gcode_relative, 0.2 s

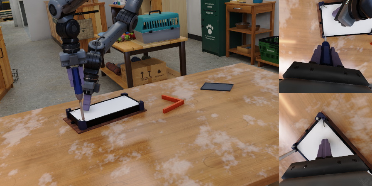R 490 47 49, 30 10 -95, -26 -95 -18, 0. L 512 171 209, 0 2 -100, -100 -4 0, 30. Base. Camera 535 1400 583, -20 -92 -35, -96 24 -10

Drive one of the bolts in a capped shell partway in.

T1 G91 G1 X0.0 Y0.0 Z0.0 A0.0 B0.0 C0.0 S2.2
T2 G91 G1 X-0.3 Y-0.2 Z-3.0 A0.0 B0.0 C0.0 S0.0
